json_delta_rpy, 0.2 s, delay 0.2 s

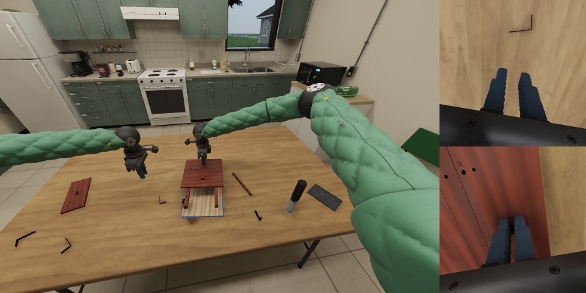R 824 -27 883, 0 0 -100, 99 -13 0, 7. L 707 264 954, 0 0 -100, -99 12 0, 17. Base. Camera 151 -11 1495, 79 -13 -60, -16 -99 0

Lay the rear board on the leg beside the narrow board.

{"right": {"position": {"x": -0.1, "y": -1.0, "z": 14.2}, "grip": 0.15}, "left": {"position": {"x": 8.7, "y": 38.2, "z": -2.4}, "rotation": {"roll": -0.1, "pitch": 0.1, "yaw": 9.7}, "grip": 0.22}}
